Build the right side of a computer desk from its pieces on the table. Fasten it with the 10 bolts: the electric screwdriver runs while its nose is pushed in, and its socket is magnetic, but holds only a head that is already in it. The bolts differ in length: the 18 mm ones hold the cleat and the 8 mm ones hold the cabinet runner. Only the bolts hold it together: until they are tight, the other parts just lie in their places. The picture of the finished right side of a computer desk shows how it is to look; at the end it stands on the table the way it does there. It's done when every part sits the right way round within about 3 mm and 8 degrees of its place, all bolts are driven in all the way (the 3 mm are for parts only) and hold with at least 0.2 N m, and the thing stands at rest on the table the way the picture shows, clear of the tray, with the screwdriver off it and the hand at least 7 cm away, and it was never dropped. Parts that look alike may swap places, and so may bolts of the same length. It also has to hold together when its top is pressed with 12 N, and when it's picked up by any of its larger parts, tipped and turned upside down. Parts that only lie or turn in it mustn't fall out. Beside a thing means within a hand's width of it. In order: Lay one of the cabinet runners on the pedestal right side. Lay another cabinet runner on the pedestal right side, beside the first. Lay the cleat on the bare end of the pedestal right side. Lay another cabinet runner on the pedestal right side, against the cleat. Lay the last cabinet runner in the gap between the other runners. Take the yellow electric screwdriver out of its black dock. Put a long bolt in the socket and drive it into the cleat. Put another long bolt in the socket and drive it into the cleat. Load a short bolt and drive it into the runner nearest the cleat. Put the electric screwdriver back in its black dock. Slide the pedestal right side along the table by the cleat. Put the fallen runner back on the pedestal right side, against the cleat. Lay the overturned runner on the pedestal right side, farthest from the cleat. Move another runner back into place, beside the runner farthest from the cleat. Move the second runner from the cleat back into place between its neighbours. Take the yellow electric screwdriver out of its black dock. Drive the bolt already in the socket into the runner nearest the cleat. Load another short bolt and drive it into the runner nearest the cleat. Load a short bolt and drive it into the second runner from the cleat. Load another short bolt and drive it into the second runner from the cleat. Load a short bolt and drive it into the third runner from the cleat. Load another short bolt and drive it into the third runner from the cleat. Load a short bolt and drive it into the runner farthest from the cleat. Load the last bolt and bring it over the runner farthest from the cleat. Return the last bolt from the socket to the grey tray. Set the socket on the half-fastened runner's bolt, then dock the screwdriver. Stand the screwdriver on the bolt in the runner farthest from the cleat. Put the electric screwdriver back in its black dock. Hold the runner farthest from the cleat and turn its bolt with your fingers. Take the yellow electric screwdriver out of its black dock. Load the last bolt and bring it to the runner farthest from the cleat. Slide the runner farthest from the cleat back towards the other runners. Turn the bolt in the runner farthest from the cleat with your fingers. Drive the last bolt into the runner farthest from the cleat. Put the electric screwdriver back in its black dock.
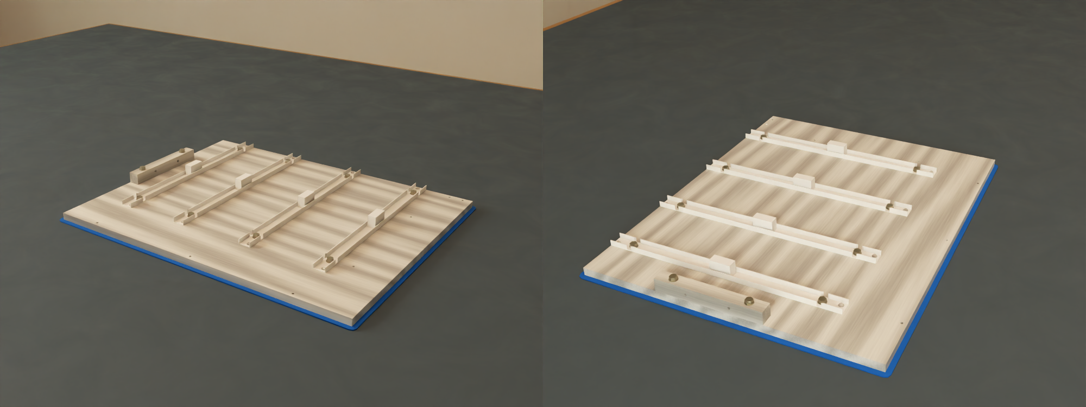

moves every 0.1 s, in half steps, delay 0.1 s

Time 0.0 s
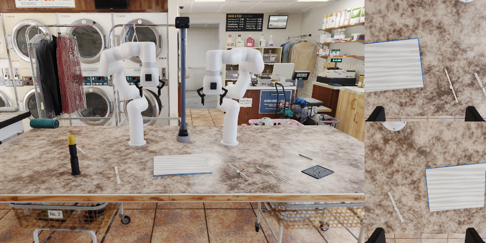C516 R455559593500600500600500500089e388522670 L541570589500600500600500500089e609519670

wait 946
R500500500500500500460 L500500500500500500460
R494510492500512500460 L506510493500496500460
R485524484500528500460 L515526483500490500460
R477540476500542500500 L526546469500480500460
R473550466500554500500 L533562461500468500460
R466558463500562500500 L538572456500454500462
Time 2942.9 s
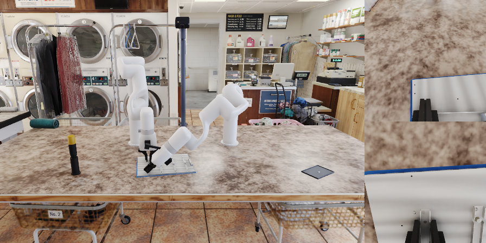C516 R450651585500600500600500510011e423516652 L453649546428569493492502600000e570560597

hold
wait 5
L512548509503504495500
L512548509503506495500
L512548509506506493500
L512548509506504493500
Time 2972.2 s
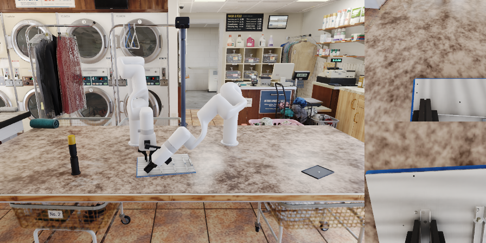C516 R449651585500600500599500511011e423516652 L453649546429569486484502599000e568558598

R506500501500502500500
hold
R500500500
R496500499500498500500 L512548509506498493500
R492500498500496500500
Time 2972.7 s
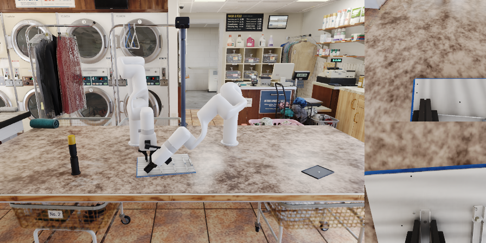C516 R450651585500600500600500509011e423516652 L453649546429569486484502599000e568558598

R492500498 L513548507505496495500
R494500499
hold
R498500500 L513548507506498493500
R502500500500502500500
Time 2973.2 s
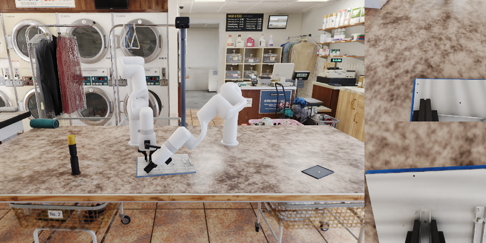C516 R449651585500600500599500511011e423516652 L453649546429568485482502598000e568558598

R506500501500504500500
R508500502
hold
R504500501
R500500500
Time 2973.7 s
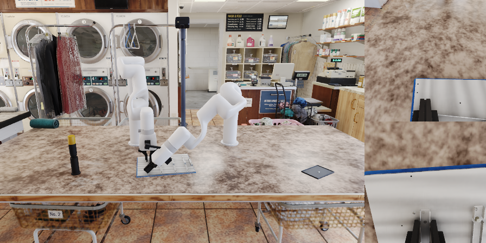C516 R450651585500600500600500509011e423516652 L453649546429569485482502598000e567558598

R496500499500498500500 L512548509506496493500
R492500498500496500500
R490500498
L512548509505498495500
R494500499
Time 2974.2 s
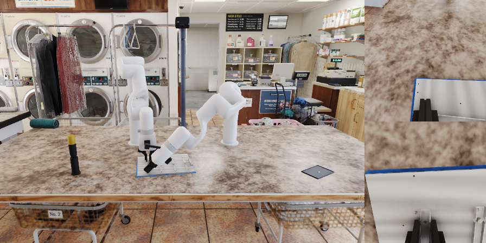C516 R449651585500600500599500511011e423516652 L453649546429569484480502598000e567557599

R498500500
R502500500501502502500
R506500501502504500500 L512548509506498493500
R508500500500504500500
hold
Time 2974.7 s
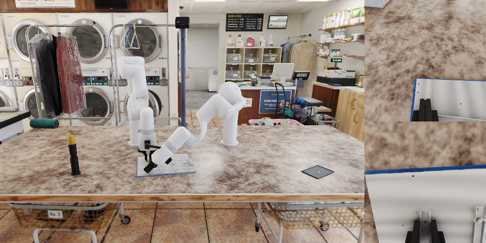C516 R450651585499600500600500510011e424516652 L453649546429569483479502598000e566557599

hold
hold
hold
hold
hold
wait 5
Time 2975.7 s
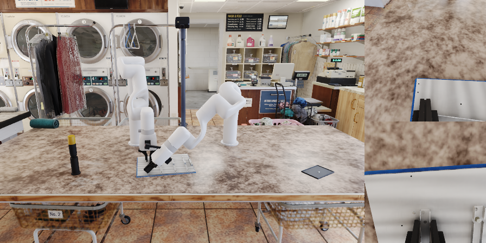C516 R450651585499600500600501509011e424516652 L453649546429569483479502598000e566557599

hold
hold
hold
hold
hold
